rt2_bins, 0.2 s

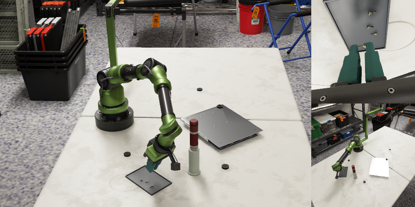R 219 -418 71, -35 31 -88, -65 -76 0, 12. Camera 422 -1718 1019, -12 87 -47, 99 11 -4

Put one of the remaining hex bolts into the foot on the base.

0 130 136 152 128 128 156 231
